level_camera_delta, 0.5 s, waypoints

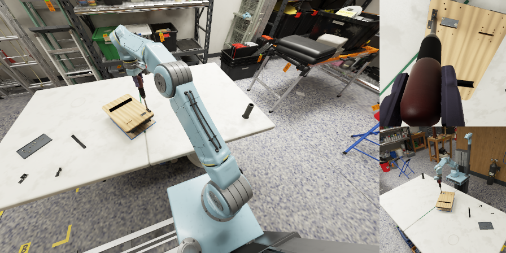R -272 380 585, 0 100 -9, -27 -9 -96, 34. Base. Camera 673, 0 78 62, 100 0 0

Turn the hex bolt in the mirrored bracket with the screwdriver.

R501501499500446501491 B500500500
